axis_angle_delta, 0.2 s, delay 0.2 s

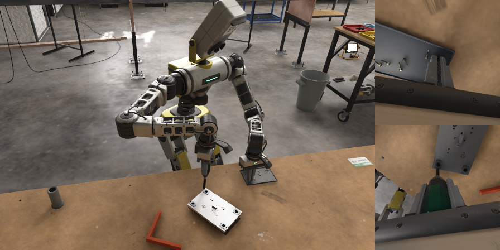R 385 -283 159, 1 1 -100, 53 -85 0, 35. L 454 -58 16, 6 -3 -100, -37 -93 1, 3. Base. Camera 944 -883 925, -62 55 -57, 65 76 2

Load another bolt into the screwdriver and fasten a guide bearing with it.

right position: 0.0 0.0 0.1; rotation: -0.19 0.98 -0.06 0.2; gripper: 2.5
left position: -0.1 0.0 -0.2; gripper: 0.0
base: 0.0 0.0 0.0
